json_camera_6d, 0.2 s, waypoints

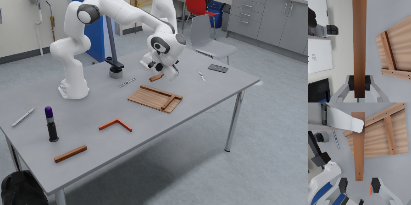R 37 -181 1676, -36 52 77, 56 78 -27, 46. L 81 -187 1775, 35 85 -40, -37 52 77, 16. Camera 986, 4 -84 -54
{"right": {"position": [0.037, -0.181, 1.676], "rotation": [0.747, -0.331, 0.576, 0.557, 0.785, -0.271], "gripper": 0.046}, "left": {"position": [0.081, -0.187, 1.775], "rotation": [-0.863, 0.121, -0.491, -0.368, 0.516, 0.774], "gripper": 0.016}}

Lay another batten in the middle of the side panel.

{"right": {"position": [0.031, -0.173, 1.689], "rotation": [0.745, -0.340, 0.574, 0.559, 0.787, -0.259], "gripper": 0.046}, "left": {"position": [0.081, -0.187, 1.775], "rotation": [-0.863, 0.120, -0.491, -0.369, 0.516, 0.773], "gripper": 0.000}}
